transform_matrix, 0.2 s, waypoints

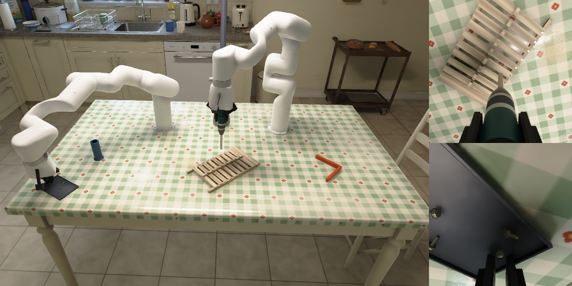R 560 -749 32, -31 -11 -95, 32 -95 0, 10. L 388 3 262, 0 1 -100, -27 -96 -1, 34. Camera 1507 12 891, -82 -3 -57, -4 100 1
right matrix: 0.895 0.324 -0.308 0.560 0.306 -0.946 -0.106 -0.749 -0.326 0.000 -0.946 0.032; gripper: 0.010
left matrix: 0.964 -0.266 0.001 0.388 -0.266 -0.964 0.009 0.003 -0.002 -0.008 -1.000 0.262; gripper: 0.034

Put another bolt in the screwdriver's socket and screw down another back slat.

right matrix: 0.896 0.323 -0.303 0.560 0.307 -0.946 -0.102 -0.749 -0.320 -0.002 -0.947 0.032; gripper: 0.005
left matrix: 0.964 -0.266 0.001 0.388 -0.266 -0.964 0.008 0.003 -0.001 -0.008 -1.000 0.263; gripper: 0.000
